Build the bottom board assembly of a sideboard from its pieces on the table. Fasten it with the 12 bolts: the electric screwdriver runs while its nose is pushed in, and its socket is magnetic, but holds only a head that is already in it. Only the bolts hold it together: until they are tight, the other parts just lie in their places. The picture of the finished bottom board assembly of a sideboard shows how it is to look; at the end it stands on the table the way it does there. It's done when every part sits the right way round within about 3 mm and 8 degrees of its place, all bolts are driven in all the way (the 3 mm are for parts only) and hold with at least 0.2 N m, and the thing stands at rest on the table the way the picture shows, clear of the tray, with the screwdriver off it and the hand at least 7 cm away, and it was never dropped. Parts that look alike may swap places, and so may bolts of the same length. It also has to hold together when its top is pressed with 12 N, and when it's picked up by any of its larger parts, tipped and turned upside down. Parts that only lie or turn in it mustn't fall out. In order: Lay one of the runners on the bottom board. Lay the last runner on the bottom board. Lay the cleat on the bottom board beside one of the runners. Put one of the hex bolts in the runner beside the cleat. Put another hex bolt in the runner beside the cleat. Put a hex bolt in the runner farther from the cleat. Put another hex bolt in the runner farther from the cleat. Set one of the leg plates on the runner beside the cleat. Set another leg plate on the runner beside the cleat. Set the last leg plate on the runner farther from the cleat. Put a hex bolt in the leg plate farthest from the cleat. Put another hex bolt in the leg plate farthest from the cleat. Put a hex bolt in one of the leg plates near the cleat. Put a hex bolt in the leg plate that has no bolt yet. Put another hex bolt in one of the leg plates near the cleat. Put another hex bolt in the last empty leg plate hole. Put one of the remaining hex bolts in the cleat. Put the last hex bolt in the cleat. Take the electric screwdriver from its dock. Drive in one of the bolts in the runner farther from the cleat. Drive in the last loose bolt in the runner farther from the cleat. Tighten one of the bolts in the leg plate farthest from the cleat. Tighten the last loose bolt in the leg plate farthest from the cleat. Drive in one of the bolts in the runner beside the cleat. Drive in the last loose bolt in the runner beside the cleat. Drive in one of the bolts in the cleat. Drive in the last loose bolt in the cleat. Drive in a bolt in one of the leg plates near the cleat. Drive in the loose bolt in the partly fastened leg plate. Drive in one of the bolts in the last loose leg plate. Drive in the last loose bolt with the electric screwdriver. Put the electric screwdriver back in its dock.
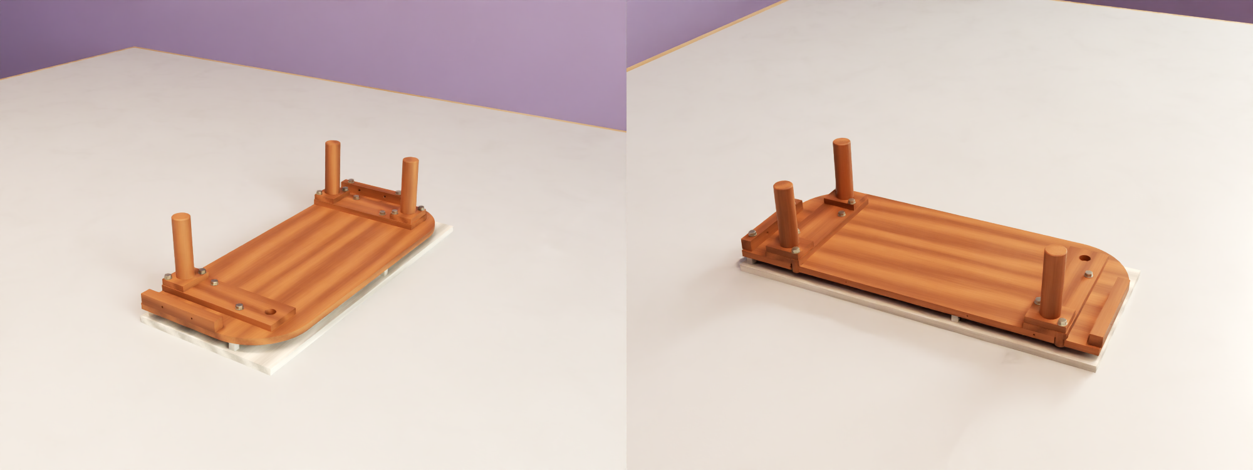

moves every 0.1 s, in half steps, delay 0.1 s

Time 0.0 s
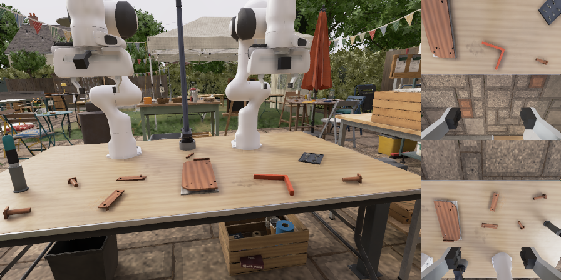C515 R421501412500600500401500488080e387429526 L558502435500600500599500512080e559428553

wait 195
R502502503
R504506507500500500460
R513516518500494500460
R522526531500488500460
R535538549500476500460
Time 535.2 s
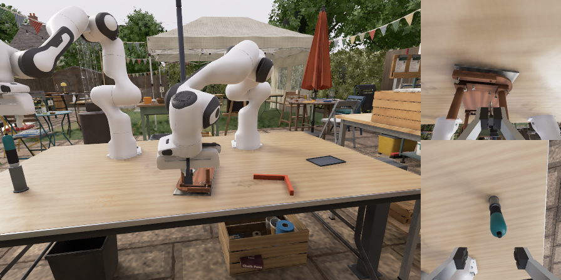C515 R319530449500600500401500512063e370427544 L481572424497591542400500495006e544477494

hold
L500502500
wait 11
L500502500
L500508500
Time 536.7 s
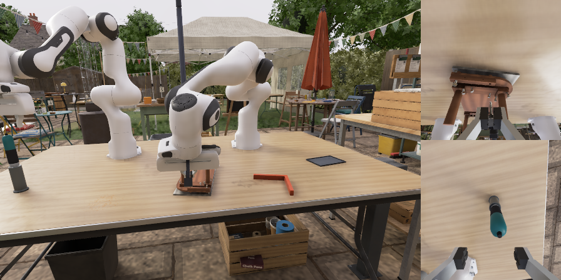C515 R319530449500600500401500512063e370427544 L481573424497591542400499495006e544478494

L500516500
L500524500
L501526497
L501524497
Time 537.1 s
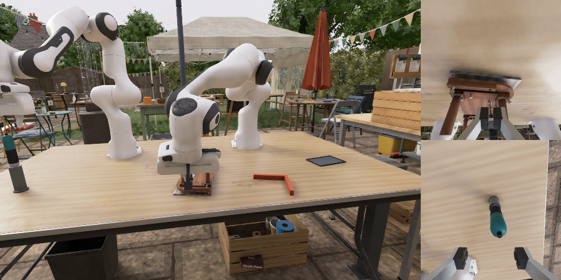C515 R319530449500600500401500512063e370427544 L481577424497591542400500495006e543480493

L501518497
L499512498
L500508500
L500508500
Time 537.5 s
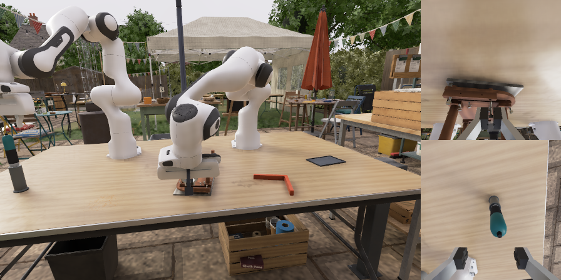C515 R319530449500600500401500512063e370427544 L481580424497591542400499495006e543482492

hold
L501504502
hold
hold
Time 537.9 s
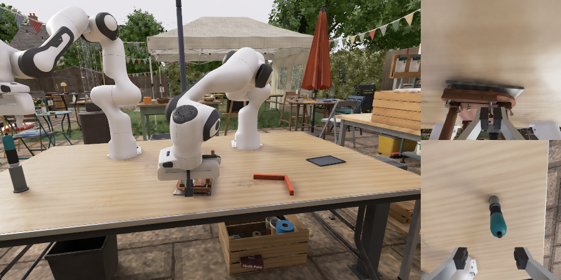C515 R319530449500600500401500512063e370427544 L481581424497591542400499495006e543483492

hold
hold
hold
hold
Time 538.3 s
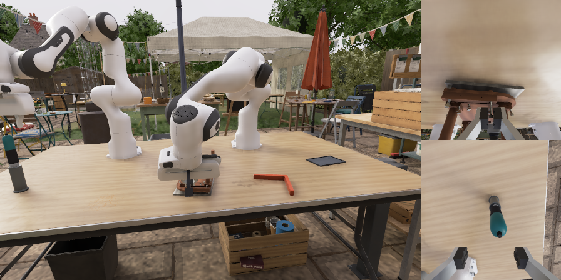C515 R319530449500600500401500512063e370427544 L481581424497591542400499495006e543482492

hold
hold
L501500502
L501498502
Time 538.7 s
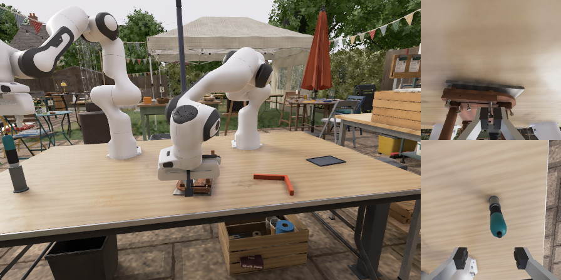C515 R319530449500600500401500512063e370427544 L481581424497591542400499495006e543482492

L500496500
L502496499
L500500500
L500504500501500502500
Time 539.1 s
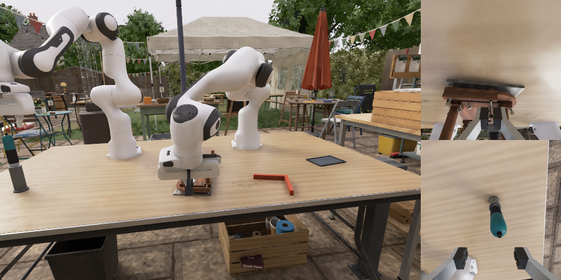C515 R319530449500600500401500512063e370427544 L482581424497591542400500495006e543482493

L498504501
hold
L500502500
hold
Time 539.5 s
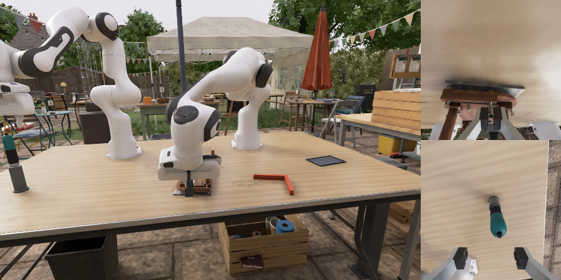C515 R319530449500600500401500512063e370427544 L481581424497591542400499495006e543482492

hold
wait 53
R497504499
R492510498500500500486
R486522496
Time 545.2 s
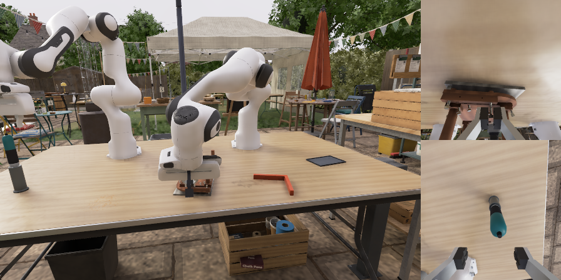C515 R319530449500600500401500512063e370427543 L482582424497591542400499495006e543483492

R484532495
R485538497
R490540499
R496540500
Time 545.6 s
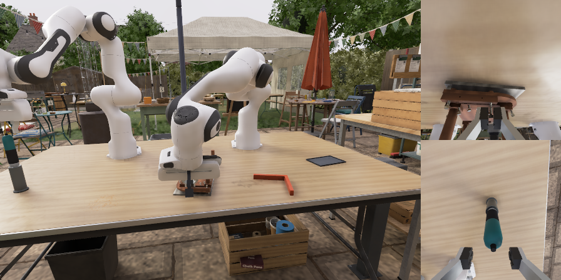C515 R316536448500600500401500512049e369428537 L482582424497591542400499495006e543483492

R498538501
R498530501
R500520500
R500510500
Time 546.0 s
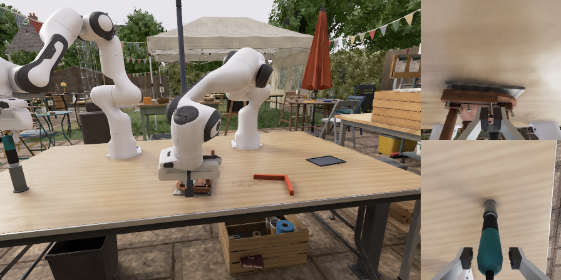C515 R315543448500600500401500512049e369429532 L482582424497591542400499495006e543483492

R500506500
hold
hold
R500500500500500500460
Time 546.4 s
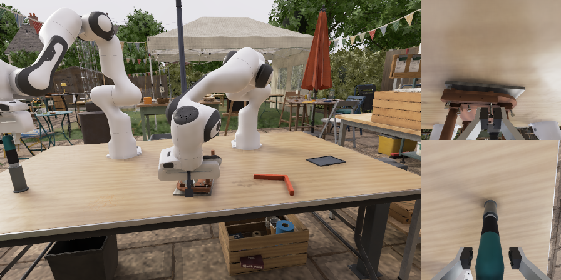C515 R315545448500600500401500512049e369429530 L482582424497591542400499495006e543483492

R500500500500500500460
R500500500500500500460
R500500500500500500460
R500500500500500500490
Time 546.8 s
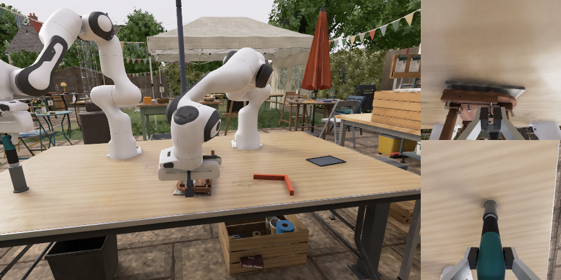C515 R315545448500600500401500512032e369429530 L482582424497591542400499495006e543483492

R500500500500500500490
R500500500500500500490
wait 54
L501502502
hold
L500502500
L499502498
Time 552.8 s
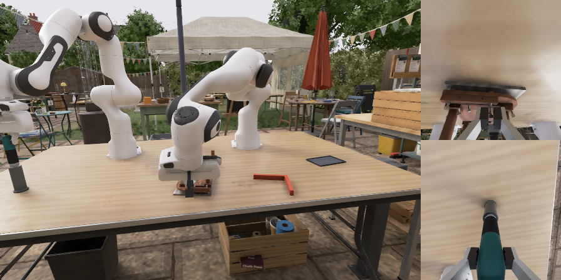C515 R315545448500600500401500512032e369429530 L482582424497591542400499495006e543483492

hold
L500500500500500500514
L500498500500500500505
hold
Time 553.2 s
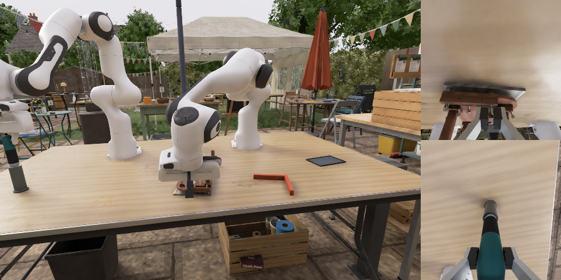C515 R315545448500600500401500512032e369429530 L482582424497591542400499495006e543483492

hold
hold
hold
R500498500
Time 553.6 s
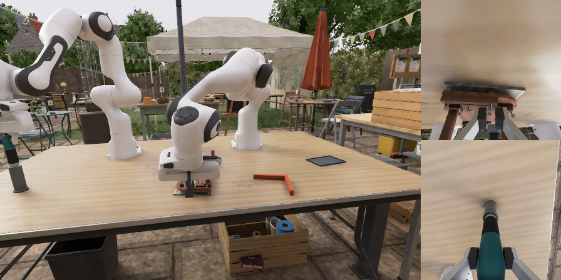C515 R315545448500600500401500512032e369429530 L482582424497591542400499495011e543483492

R500494500
R500484500 L499494498
R502470499 L499488498
R502450499 L500476496
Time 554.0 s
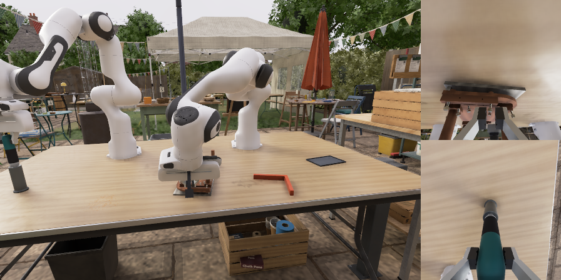C515 R315544448500600500401500512032e369429531 L482582424497591542400499495011e543483492

R502432499 L501466493
R500420500 L502450492501498497500
R501412502 L506436494503492496500
R505410504 L511428499507484492489
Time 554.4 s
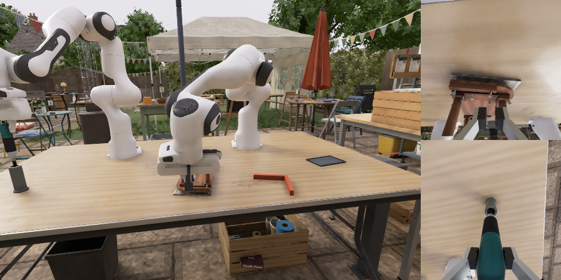C515 R316532448500600500401500512032e369427540 L482575423497591542400500494011e543480493

R510416506 L514430501513474486500
R527432508500498500500 L514436504519464480500
R548452512500496500500 L514444504523454476500
R569474516500492500500 L515452506526448472500
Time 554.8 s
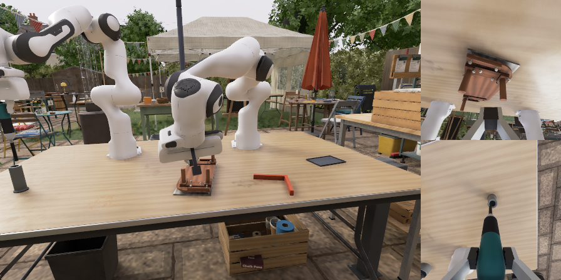C515 R318515449500600500401500512032e370427551 L484561423497587549403509477000e544476495

R582492520500488500500e502508561 L514458508526444469500
R592500522498484501500 L515460510527444466500
R598502523498480501500 L514460513526446465500
R602502526498478501500 L517460514525446463500
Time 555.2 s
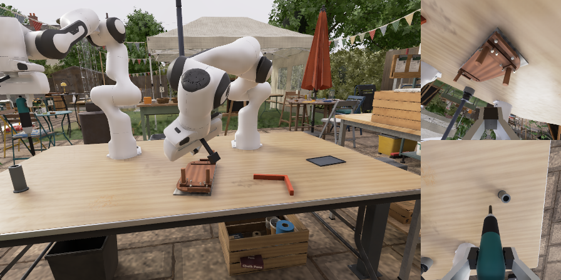C515 R334512453499600499400499504032e371429564 L487551424493579561424535445000e542479494

R603504527497478499500 L515460514525446463500
R603504527497476499500 L518464515523446464500
R604506526499474498500 L520468519523448464500
R606504525499476498500 L521468520523448464500
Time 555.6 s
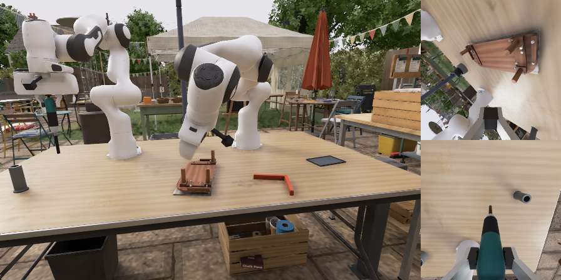C515 R356513459498600497401497488032e372432576 L490543427486570570463562431000e544478494

R605504528499476498500 L518474524523448464500
R605502528500476500500 L521480525522448465500
R607504527500474500500 L520488528522450465500
R609504526499474498500 L517498530521450468500
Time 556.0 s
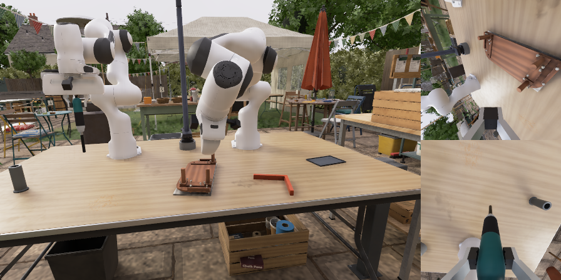C515 R377515465498600496404497471032e370436583 L494537432476563574508577437000e548469497

R607506527499476498500 L515508531521450468500
R606506525499476498500 L515514531523448467500
R605506524502476499500 L512520530523448467500
R605502524502476499500 L508526527523446467500
